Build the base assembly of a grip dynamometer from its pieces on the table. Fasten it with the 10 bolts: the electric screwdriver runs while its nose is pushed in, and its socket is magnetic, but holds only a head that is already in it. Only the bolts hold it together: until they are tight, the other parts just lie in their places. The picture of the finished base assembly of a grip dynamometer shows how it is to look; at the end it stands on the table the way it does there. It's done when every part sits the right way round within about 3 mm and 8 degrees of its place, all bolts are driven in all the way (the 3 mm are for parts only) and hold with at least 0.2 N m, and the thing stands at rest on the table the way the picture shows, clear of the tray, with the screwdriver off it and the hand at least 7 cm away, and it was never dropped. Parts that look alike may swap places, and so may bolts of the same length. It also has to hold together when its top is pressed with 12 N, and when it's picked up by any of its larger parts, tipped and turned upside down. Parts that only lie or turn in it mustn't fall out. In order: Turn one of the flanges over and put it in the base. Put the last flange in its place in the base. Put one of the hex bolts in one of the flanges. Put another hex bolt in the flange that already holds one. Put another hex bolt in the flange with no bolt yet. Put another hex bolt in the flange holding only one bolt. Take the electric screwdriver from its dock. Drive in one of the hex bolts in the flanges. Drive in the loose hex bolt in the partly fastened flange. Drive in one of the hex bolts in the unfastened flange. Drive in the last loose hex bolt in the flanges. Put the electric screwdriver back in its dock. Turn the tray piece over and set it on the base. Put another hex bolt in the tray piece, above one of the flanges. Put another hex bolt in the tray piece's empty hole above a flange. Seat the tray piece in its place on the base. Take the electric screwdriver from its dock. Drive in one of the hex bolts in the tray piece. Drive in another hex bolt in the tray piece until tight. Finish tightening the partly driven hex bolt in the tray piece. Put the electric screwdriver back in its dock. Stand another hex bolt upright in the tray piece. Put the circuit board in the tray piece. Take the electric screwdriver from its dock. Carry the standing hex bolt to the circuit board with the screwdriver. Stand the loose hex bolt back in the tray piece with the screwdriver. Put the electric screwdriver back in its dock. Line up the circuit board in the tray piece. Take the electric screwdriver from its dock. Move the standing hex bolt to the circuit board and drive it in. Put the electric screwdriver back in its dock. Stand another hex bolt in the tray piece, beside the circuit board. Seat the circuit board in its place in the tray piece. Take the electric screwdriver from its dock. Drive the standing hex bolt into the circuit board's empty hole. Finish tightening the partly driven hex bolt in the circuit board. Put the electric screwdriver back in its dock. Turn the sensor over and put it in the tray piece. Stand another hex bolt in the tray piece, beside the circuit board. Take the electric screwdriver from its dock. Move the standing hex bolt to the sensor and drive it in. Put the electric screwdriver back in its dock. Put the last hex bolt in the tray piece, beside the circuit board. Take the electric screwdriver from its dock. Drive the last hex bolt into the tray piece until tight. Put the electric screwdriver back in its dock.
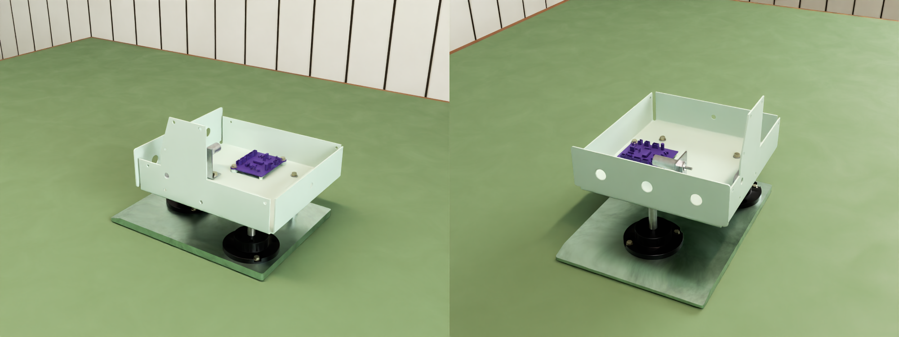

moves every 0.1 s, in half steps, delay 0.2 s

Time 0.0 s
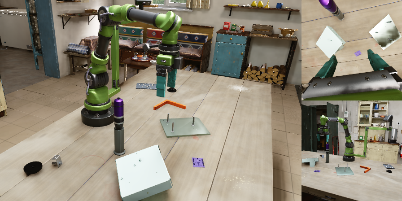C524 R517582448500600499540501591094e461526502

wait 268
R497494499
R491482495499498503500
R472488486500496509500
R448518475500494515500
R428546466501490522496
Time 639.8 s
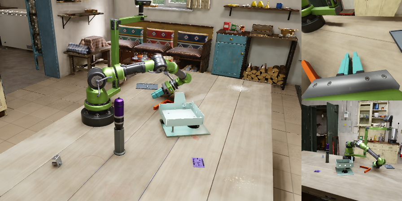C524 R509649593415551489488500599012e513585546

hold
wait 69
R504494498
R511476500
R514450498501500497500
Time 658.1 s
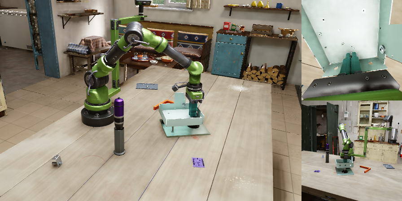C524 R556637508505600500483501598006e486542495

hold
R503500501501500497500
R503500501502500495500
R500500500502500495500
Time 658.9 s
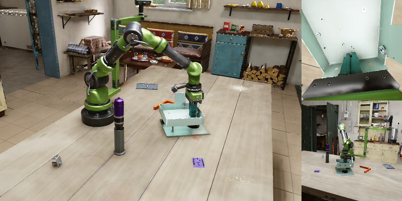C524 R556637508509600501483501598006e485541495

hold
hold
hold
hold
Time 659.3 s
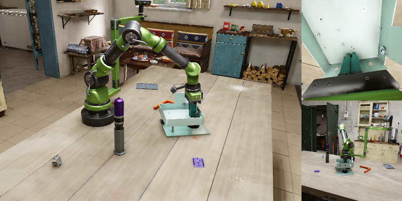C524 R556637508511599501483500598006e484540495

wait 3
R497502499500500500500
R497502499501500497500
R497502499500500496500
R497504499501500493500
R498504501500500491514
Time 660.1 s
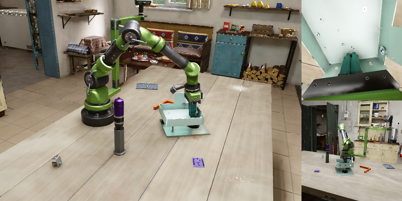C524 R556637508514599502483501598006e483540494

R498504501502500495504
R498500501
R502486499500500500500
R502474499500500500507
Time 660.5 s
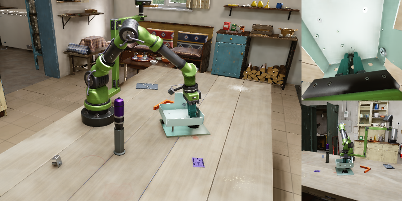C524 R556637509517598503483500598017e481539494

R500470500e487492499
R498476501
hold
hold
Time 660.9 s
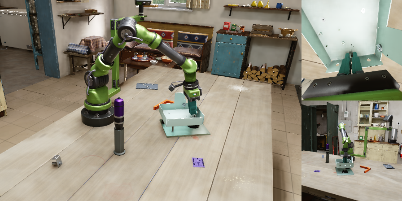C524 R556632508517598503483500598018e479537494

hold
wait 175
R500490500
R500470500
R499446507500502500500
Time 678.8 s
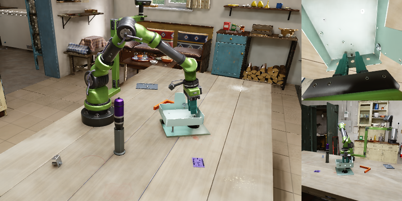C524 R556630509517598503483500598024e479537494

R498426520502504504500
R497416538503506507504
R499412557504506509500
R499414568505508511500
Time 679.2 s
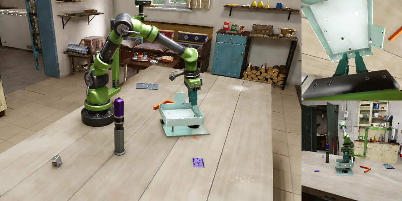C524 R555614514514599504486498599024e475533499

R501416574506510513500
R501416574506510513500
R499418572505510511500
R494422577506510513500e524508525
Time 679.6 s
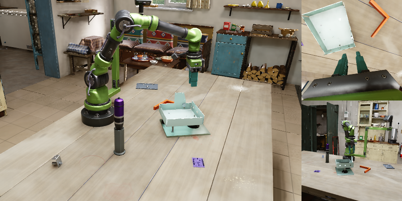C524 R555596529506600507493494600028e476531506

R491426580506510513500
R488434584506510515500
R486442589506512515500
R481450593505512517504
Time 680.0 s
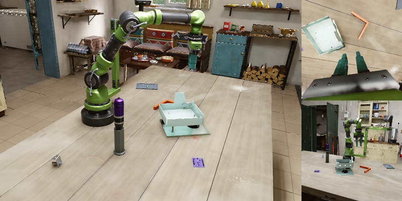C524 R553580547497599511502489599028e482533513

R478456599505512517500
R475466604505514517500
R474476605505514517500
R470488607506512519500
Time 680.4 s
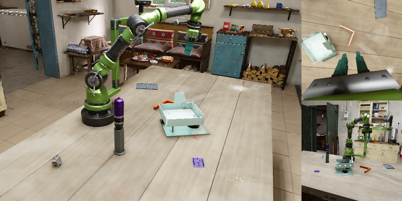C524 R548572568486598515513487598032e489538524

R467498606504512520500
R467506604503514518500
R466514602503514518500
R463522601503512518500
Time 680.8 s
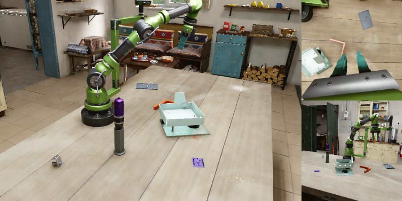C524 R541572590474595520524487596032e495545538

R460534598503510518500
R460546594503510516500
R462558588503510516500
R463566581502510514500e513524514
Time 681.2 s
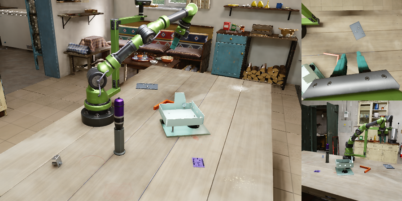C524 R534578608465591523532489594032e496551549

R465574574501510513500
R468578566501508513500
R467584560503508512500
R466588558502508510500
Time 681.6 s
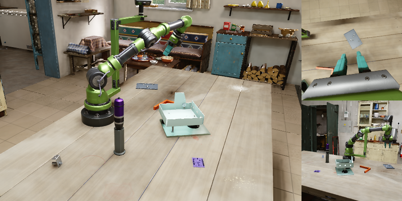C524 R525596626456586526540492591032e499557553

R464588557502508510500
R461586556500506511500
R463586555500506511500
R466588556500506511500
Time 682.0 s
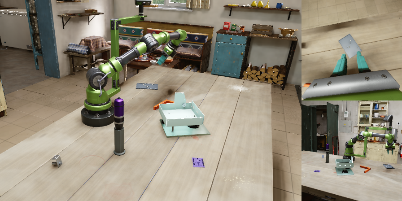C524 R517614638451582529545496589032e501564556

R467588556500506511500
R471586549502506510500
R477582538501504508500
R486572523
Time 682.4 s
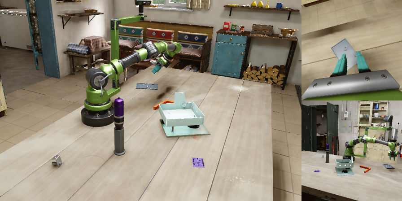C524 R510633649446578532549499587032e502575564

R494554511500502500500
R501534502e508520494
R502516499
hold
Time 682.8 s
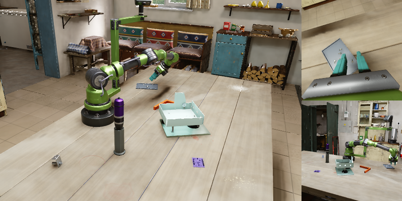C524 R509643651445577532550500587032e502583567

hold
hold
hold
hold
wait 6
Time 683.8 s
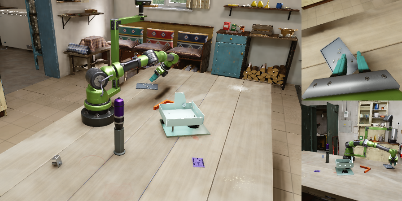C524 R509643651445577532550500587032e503584566

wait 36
R499502498500500500480
R501506497
R501510497
R501514497
R499514498
R499516498
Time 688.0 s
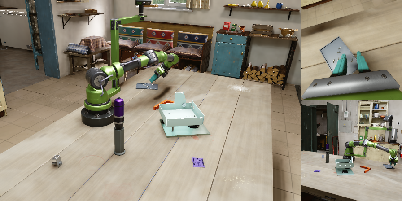C524 R509645651445577532550500587030e503584566

R501516497
R501514497
R500510500
R500508500
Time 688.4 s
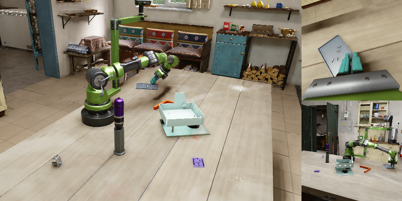C524 R509648651445577532550500587012e504586566

R500506500
R499506498500500500489
hold
R500506500500500500500
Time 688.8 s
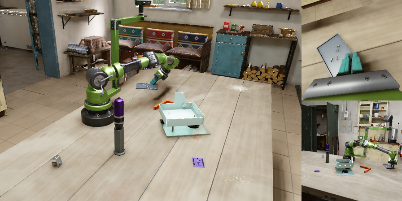C524 R509649651445577532550499587012e504586566

hold
hold
hold
hold
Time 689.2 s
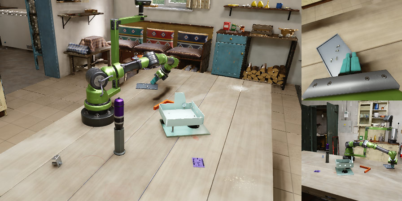C524 R509649651445577533550499586006e504586566

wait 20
R498500494498502501500
R498490490497506499500
R499486478499514498500
R499492463500522500500
R501504462501522502500
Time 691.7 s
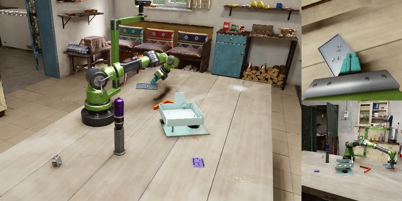C524 R508647648447577535555499584006e506581561

R500514480501512502515
R499514494500504500506
hold
hold
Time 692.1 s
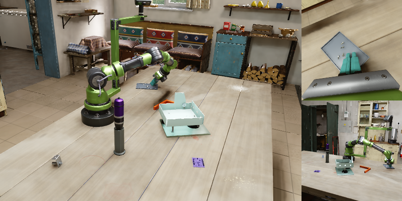C524 R508649644451577541563499577006e509577553

hold
hold
R500500500500500500504
R500494500501500502500
R500482500504500505511
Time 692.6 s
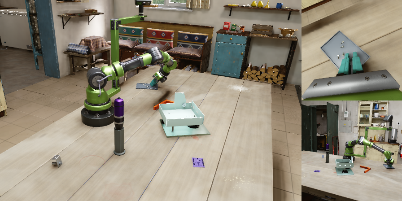C524 R509649643451577541563499578012e509577553

R500478500512500512500
R500480500518500523508
R502484499521500528500
R504484498522500525503
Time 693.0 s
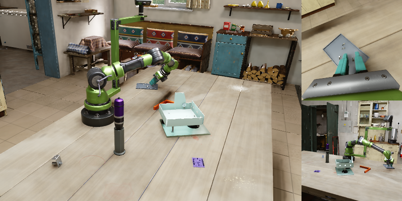C524 R509645643443567548563499577029e511580550

R503486497518500521500
R501490497513500516500
R502494499509500511500
hold
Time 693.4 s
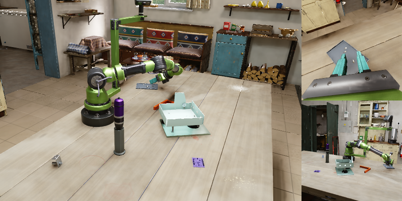C524 R509643643435553554563499577032e514587546

R500500500
hold
hold
hold
hold
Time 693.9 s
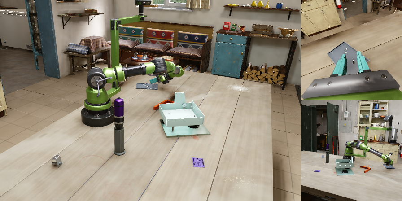C524 R509642643433550555563499577032e514588546

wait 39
R500502500500500500480
R500504500500498500500
R500510500
R500516500500496500500
R498518501500496500500
R499516503500496500500
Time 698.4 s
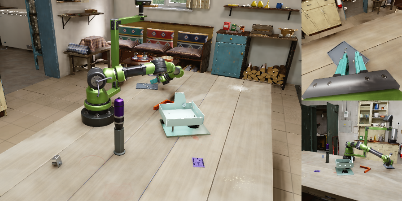C524 R509645643433550554562499579012e514590547

R499516503
R501514502500498500500
R500510500500498500500
R500506500500498500500
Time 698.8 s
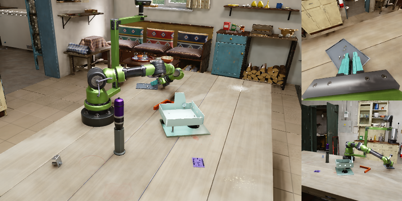C524 R509648643431550552560499580012e513593549

R500504500500498500500
hold
hold
R500502500500500500488
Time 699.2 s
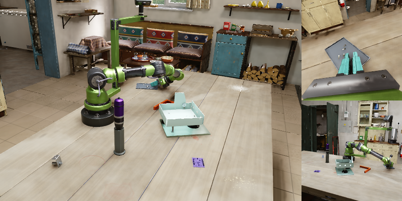C524 R509649643431550551559499581012e513593550

hold
hold
hold
hold
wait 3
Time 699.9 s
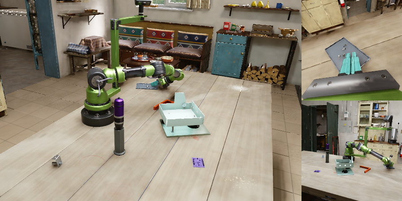C524 R509649643430550551559499581006e513594550

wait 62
R501498502499500498500
R502482499
R505462496497500497500
R511446476489496490500e498448486
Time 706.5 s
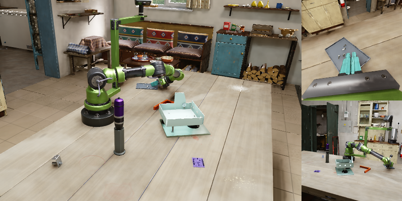C524 R509648643431551551559499581006e513592550

R519440453480490478500
R526438434474486470500
R529436426469484468500
R534434422466482467500
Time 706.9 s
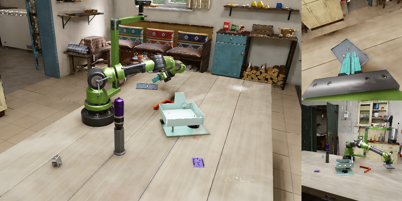C524 R512637636435563543556501583006e511577547

R533430420466480467500
R530430419467480469500
R530432417466480471500
R530438413470480476500
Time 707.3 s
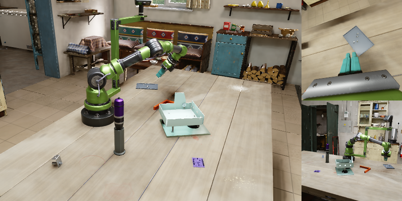C524 R519623620449584518546509588006e504560546

R528442409473478479500
R523452407479478483500e475456472
R518460405484480487500
R516470401490480491500
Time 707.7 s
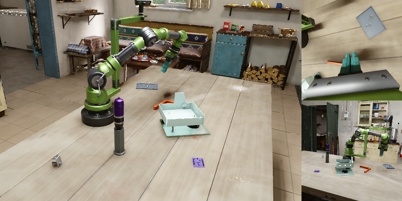C524 R525610601465593494535520591006e497549543

R515476400497480497500
R512484397503482501500
R508492398508484503500
R506500399511484504500
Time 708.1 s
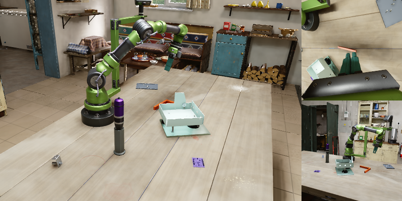C524 R529604578471595484522522595006e491540532

R504504398512482503500
R502512399513482501500e467478438
R502520399512482497500
R500526400511482491500
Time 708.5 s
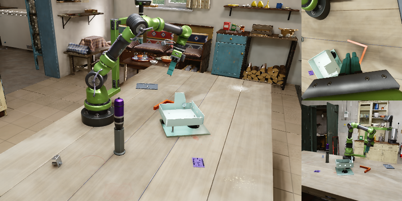C524 R530604559471595489511515598006e484534518

R496530406512484486500
R492538410510484483500
R489546413508482479500
R486552412509482474500
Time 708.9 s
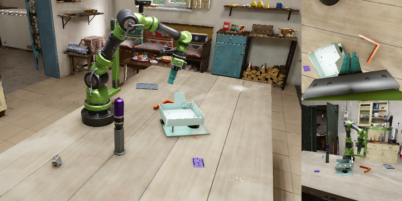C524 R529610538479598494499506600006e473529510

R484554413508482473500
R487552425505484476500
R491546443503488481500
R495540469502494488500
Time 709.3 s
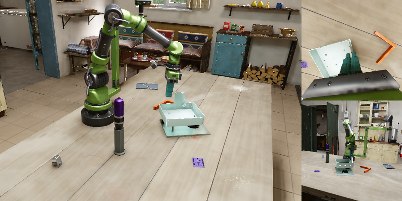C524 R526622520498600499487501599006e461525508

R500534489
R500520500
hold
R500500500
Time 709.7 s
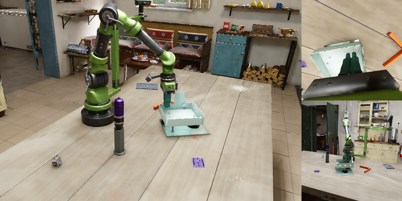C524 R525630514504600500483501599006e461525506

hold
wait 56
R500502500
R500512500
R500522500e514508481
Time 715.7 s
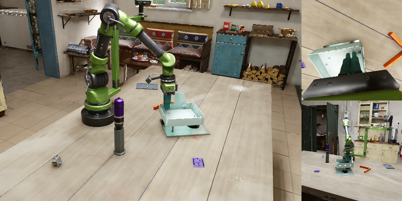C524 R525630514505600500483501598006e461525506

R503524501
R503522501
R501516502
R500510500
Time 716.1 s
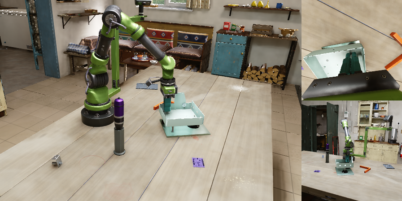C524 R526635514504600500483501598006e465527502

R500506500
R500506500
R500506500
R498506501
